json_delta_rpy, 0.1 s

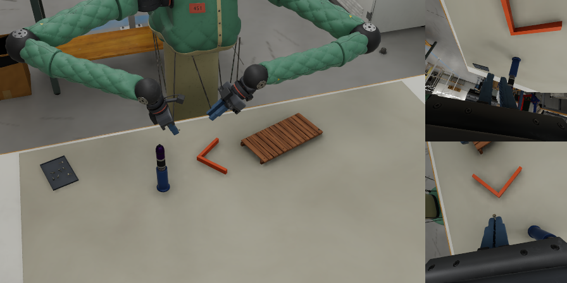R 652 -274 159, 0 39 -92, 100 -2 -1, 2. L 653 -136 199, -1 -77 -64, 99 9 -12, 14. Base. Camera 1988 -551 1357, -70 22 -68, 29 96 1

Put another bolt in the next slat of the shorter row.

{"right": {"position": {"x": 0.2, "y": 14.6, "z": 1.7}, "rotation": {"roll": 0.7, "pitch": 0.0, "yaw": 0.3}, "grip": 0.00}, "left": {"position": {"x": -0.5, "y": -13.5, "z": -4.0}, "rotation": {"roll": -1.1, "pitch": -1.9, "yaw": -1.2}}}
